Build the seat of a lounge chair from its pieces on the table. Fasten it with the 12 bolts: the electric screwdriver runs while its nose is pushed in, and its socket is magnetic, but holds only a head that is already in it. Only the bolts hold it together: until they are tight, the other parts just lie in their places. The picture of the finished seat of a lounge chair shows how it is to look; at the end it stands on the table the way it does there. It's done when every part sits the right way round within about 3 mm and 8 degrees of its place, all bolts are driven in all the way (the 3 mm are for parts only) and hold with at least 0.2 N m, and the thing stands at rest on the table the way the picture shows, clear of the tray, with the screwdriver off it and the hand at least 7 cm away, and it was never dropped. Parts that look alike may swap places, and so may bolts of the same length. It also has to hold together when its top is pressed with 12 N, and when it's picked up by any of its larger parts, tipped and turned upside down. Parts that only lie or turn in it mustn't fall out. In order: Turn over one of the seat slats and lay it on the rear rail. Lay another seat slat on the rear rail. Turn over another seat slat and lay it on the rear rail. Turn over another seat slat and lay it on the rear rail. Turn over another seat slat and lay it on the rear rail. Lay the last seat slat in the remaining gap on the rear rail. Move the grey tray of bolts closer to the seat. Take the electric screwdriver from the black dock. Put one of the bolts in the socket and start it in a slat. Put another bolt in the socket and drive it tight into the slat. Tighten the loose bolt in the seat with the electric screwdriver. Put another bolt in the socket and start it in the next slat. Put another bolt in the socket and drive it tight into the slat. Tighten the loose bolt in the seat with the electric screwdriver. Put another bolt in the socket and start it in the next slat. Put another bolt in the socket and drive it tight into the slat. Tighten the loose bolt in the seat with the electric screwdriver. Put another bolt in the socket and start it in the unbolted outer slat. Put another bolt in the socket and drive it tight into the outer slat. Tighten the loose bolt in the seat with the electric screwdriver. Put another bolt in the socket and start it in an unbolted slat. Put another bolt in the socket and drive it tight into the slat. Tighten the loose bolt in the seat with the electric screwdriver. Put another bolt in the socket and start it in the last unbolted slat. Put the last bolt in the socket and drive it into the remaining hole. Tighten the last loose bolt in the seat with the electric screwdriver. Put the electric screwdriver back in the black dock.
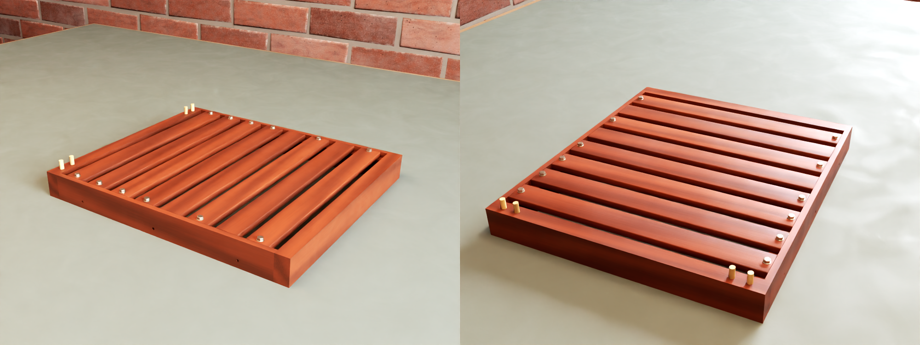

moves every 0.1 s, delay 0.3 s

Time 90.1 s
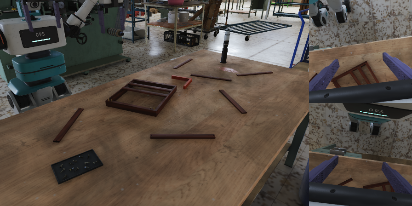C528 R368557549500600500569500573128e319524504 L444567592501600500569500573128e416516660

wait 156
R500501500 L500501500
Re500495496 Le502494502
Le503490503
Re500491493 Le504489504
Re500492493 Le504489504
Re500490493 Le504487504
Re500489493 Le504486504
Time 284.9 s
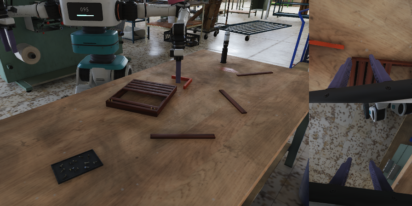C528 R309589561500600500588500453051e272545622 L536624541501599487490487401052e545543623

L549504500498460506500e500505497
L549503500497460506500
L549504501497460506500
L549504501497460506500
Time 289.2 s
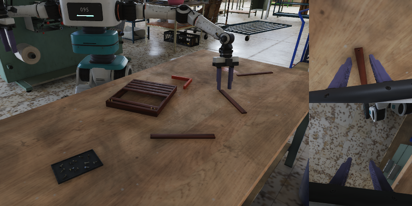C528 R309589561500600500588500453051e272545622 L599636540503598479598501519052e544546602

L500503500
L500502500
hold
hold
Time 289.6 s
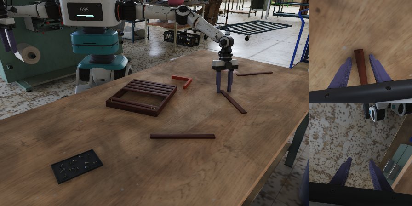C528 R309589561500600500588500453051e272545622 L599640540504598479598500519052e544546599

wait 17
L500501500
L500500500
L500499500
hold
hold
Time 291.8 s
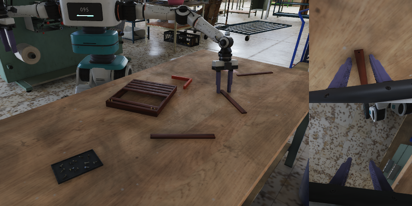C528 R309589561500600500588500453051e272545622 L599640540504598479598500519052e544546599

L500500500500500500460
L500500500500500500460
L500500500500500500460
hold
L500500500500500500468
hold
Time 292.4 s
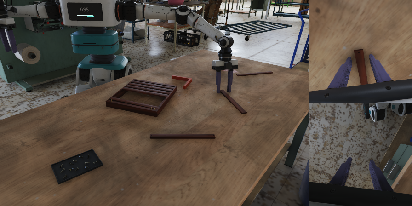C528 R309589561500600500588500453051e272545622 L599640540504598479598500519052e544546600

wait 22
L500498500
L500495500
L500490500
L498485500500501500500
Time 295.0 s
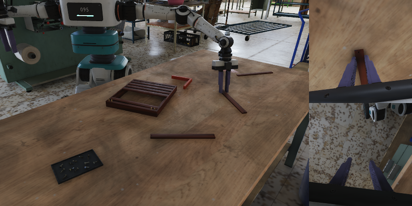C528 R309589561500600500588500453051e272545622 L599640540504598479598500519024e544546600

L493481499500503501500
L486479498500505501500
L477479498500507500500
L469482498500510500500
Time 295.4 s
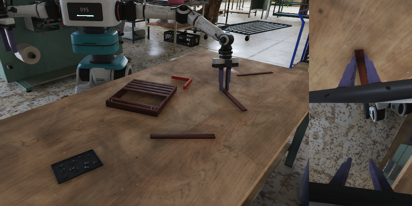C528 R309589561500600500588500453051e272545622 L599636540504598479598500518024e545545602

L462484497499513500500
L457486496500515501500e500501522
L454487496500516501500
L453488496500516501500
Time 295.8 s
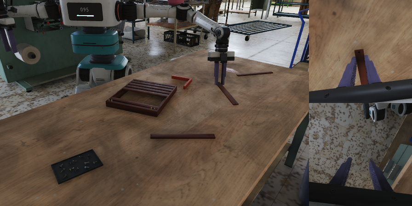C528 R309589561500600500588500453051e272545622 L590627539502598479600499507024e546544612

L453488497500516501500
L453489497501516501500
L453488497500516501500e500502504
Re500497501 L453488497500516501500
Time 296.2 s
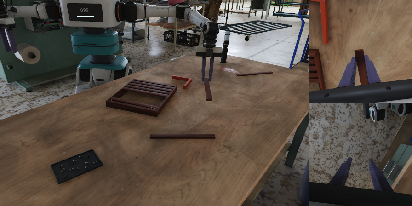C528 R309589561500600501588500453051e272546622 L570621537498598479599499484024e546543621

L454487497500515501500e500502499
L453488496501515501500
L453489496500516501500
L453488496500516501500
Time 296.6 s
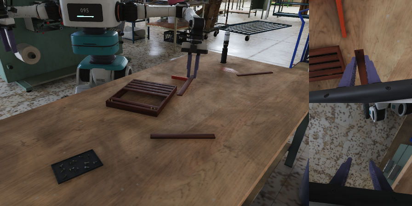C528 R309589561500600501588500453051e272546622 L550615536493598480592499461024e545543623

L454488497500516501500
L454488497500516501500
L454488497500516501500
L454488497500516501500
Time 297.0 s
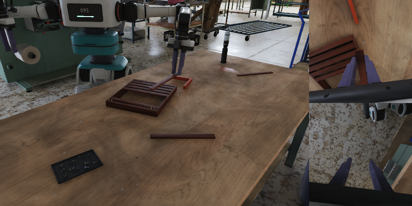C528 R309589561500600500588500453051e272546622 L529610534488598483580499440024e546543620

L454489497501515500500
L454489497500515500500
L454488497500516501500
L454488497500516501500e494496468
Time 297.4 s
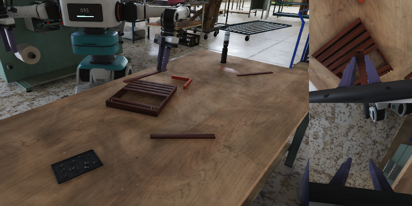C528 R309589561500600500588500453051e272546622 L509605533484598486563499423024e546543612

L455488496500516501500
L456488497500515500500e490494465
Re500501500 L459489497500513500500
L465491497500511501500e488494472
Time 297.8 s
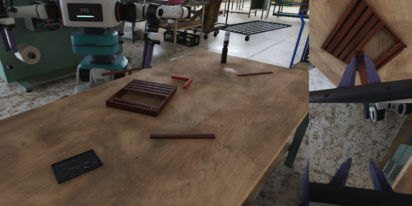C528 R309589561500600500588500453051e272546622 L489600531481598491543500410024e544543598

Re500503499 L475494498500509501500
L484495499499506501500e494494488
Re500504499 L491498500500503501500
Le499496498
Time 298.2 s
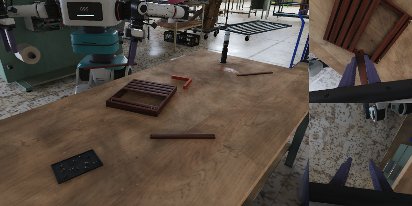C528 R309589561500600501588500453051e272544623 L473596530480598495526500403024e539541584

Re500505498
L500499500e500496500
Re500504499
Le500496500
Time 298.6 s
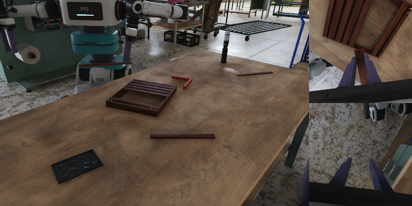C528 R309589561500600501588500453051e272545623 L467594529479598496518500402024e537541580

Re500505498
Le500496500
Re500504499
Le500495500
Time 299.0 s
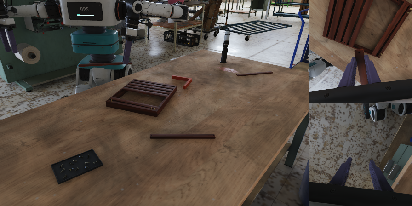C528 R309589561500600501588500453051e272545623 L467594530479598496519500402024e537541580

Re500504498
Le500496500
Re500504499
Le500496500
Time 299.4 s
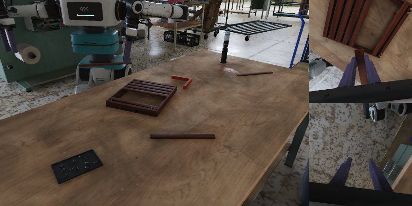C528 R309589561500600501588500453051e272544623 L467594530479598496519500402024e537541580

Re500505498
Le500496500
Re500504499
Le500496500
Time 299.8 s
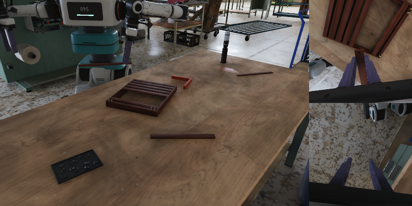C528 R309589561500600501588500453051e272544623 L467594530479598496519500402024e537541580

Re500505498
Le500496500
Re500504499
Le500496500
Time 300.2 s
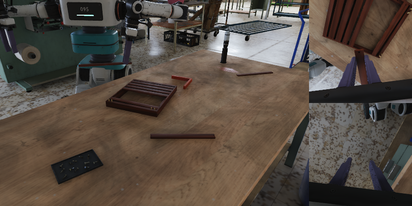C528 R309589561500600501588500453051e272545623 L467594530479598496519500402024e537541580

Re500504498
Le500496500
Re500504499
Le500496500
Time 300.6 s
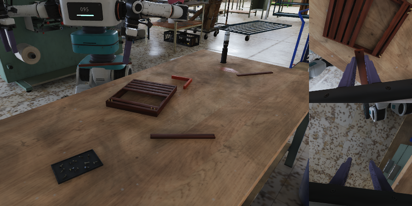C528 R309589561500600500588500453051e272545623 L467594530479598496519500402024e537541580

Re500505498
Le500496500
B500500502
R502499497500499500500 L503499501 B500500509
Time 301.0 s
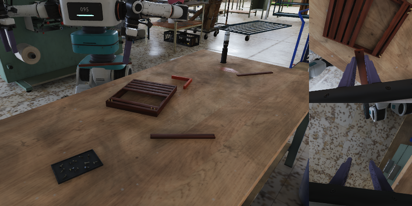C528 R309589561500600500588500453051e272544623 L467594530479598496519500402024e537541580

R505501494500498500500 L508501505500498500500 B500500519
R509500488500497500500 L513500507500496500500 B500500530
R512500486500496500500 L515500509500496500500 B500500540
R513500486500495500500 L516500510500496500500 B500500549
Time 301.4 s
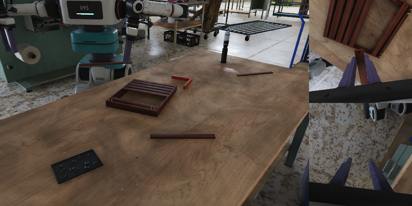C528 R310589560501600501589500454051e272543621 L468594530479598496520500402024e538540582

R513499487500496500500 L515500510500496500500 B500500556
R513499489500496500500 L513500510501496500500 B500500563
R512500490499497500500 L510500510501497500500 B500500569
R511500492499497500500 L509500510500497500500 B500500574
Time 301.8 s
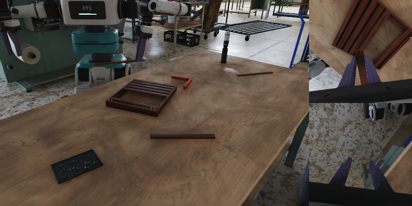C528 R325589544501600501596500470051e277545597 L486594542480598492536500407024e546540605

R509500494 L507500509500497500500 B500500577
R507500496500498500500 L505500507 B500500579
R505500498 L503500504 B500500579
B500500577
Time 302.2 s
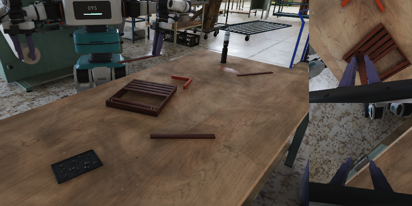C528 R352589525501600501600500496051e292546564 L508594565483598487559500419024e549540641

R499500501 L499500499 B500500574
R496500501499501500500 L498500496 B500500570
R493500501 L498500494500501500500 B500500564
R491500501500502500500 L498500492500502500500 B500500557
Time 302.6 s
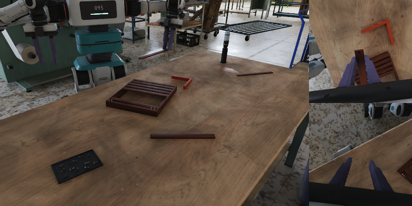C528 R382589513500600501598500522051e315547537 L523594592487598484578500437024e543540676

R488500501500503500500 L497500489500503500500 B500500549
R486500501500503500500 L497500486500503500500 B500500540
R484500501500504500500 L497499484500503500500 B500500531
R482500500500504500500 L497499483500504500500 B500500520
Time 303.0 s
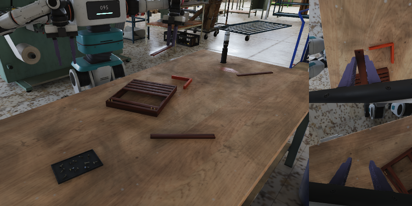C528 R404589510500600501592500539051e334546521 L529594613490598481588500452024e534540699

R480500500500504500500 L496500482500505499500 B500500510
R480500501500504500500 L496500481500505499500
R483500501500504500500 L497500484500503500500
R489500500500503500500 L498500490499502500500
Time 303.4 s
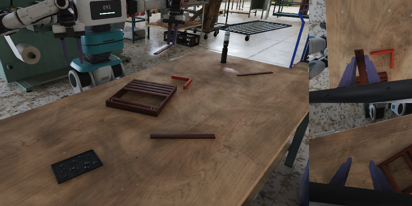C528 R410589510500600500590500543051e339545517 L530594618490598481590500456024e531540704

R495500500 L499500495
hold
hold
hold
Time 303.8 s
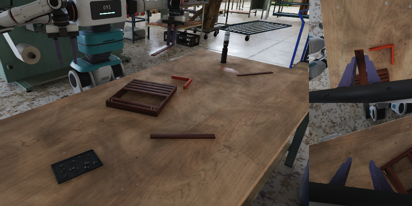C528 R404589510500600500592500538051e332544521 L529594612490598482588500452024e534540698

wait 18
R500500500500500500494
R502500501501501499500 L499499499499502500500
R505500502502501498500 L498497497498506500500
R511500505505503495504 L495493494495512500500
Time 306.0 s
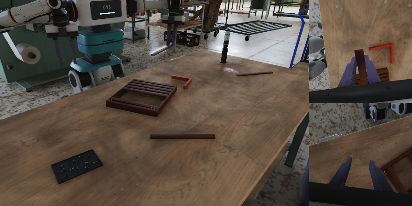C528 R403589511500600500593500538051e332544521 L528594612490598481588499452024e534540698

R517499508507505493500 L493490491493519500500
R523499510510506490500 L490486489490526499500
R528498512513507487500 L488483486487531498500
R532497515515509486500 L487481484484534497500
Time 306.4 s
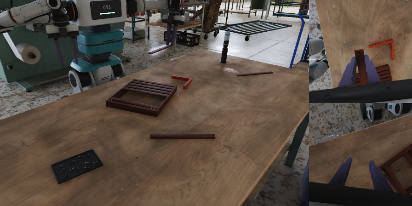C528 R406589512503600504593495536051e332544521 L527592610488597479582497443024e534540698

R534496516517509486500 L486480483483536496500
R535496515517509486500 L486481483482535495500
R534496515517508487500 L486482482480535494500
R534495515518508487500 L485484483479534493500
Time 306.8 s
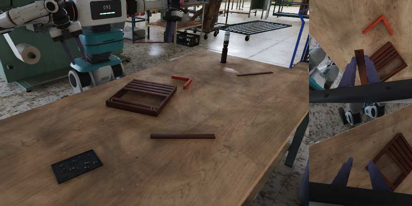C528 R417588517522595521594474522045e332545521 L522585604479593468549482415024e534540699

R534494515519508487500 L485486483478533492500
R534494514519507488500 L486488483477532490500
R534493514519507489500 L487490484476531489500e500501501
R534493514520506489500 L486491484476530488500
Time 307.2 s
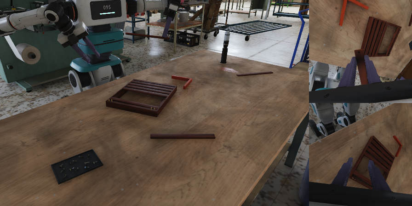C528 R430586523540583538589455504045e333548520 L517578598469585458504457410024e534541698

R532493513520505489500e509512497 L486490484474529488500
R532493513520505489500 L486490484473528487500
R532493513521505489500 L487490484473526486500
R532493513521504490500 L487491484472525485500
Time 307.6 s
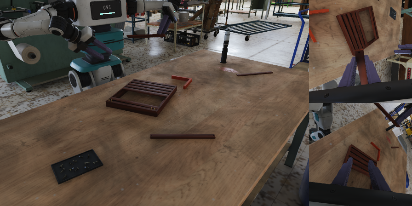C528 R447583530559557556578443476045e337553519 L510572590458573447453432444024e534542698

R531492512520503491500 L487491484471524484500
R530493513518502491500 L487492484470522483500
R529495515515501492500 L487494484470521483500
R527496516512501494500 L487497484469519482500
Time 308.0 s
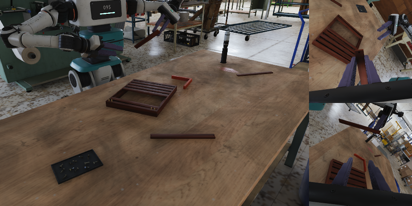C528 R461580536570528566567443453045e343561518 L504568582448560438425433498024e535545697

R524497516508501497500 L487499485469517482500
R520498515504501498500 L486501486468516481500
R516499513 L486502485467515480500
R511500510500500500500 L487502484469512481500
